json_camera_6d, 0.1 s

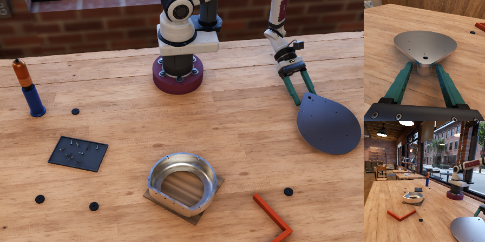R 395 -71 1278, 35 91 -23, -92 29 -25, 52. Camera 954, 0 -64 -77
{"arm": {"position": [0.395, -0.071, 1.278], "rotation": [0.155, -0.300, -0.941, -0.924, 0.294, -0.246], "gripper": 0.052}}

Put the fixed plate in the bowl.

{"arm": {"position": [0.397, -0.065, 1.277], "rotation": [0.155, -0.300, -0.941, -0.923, 0.297, -0.246], "gripper": 0.052}}
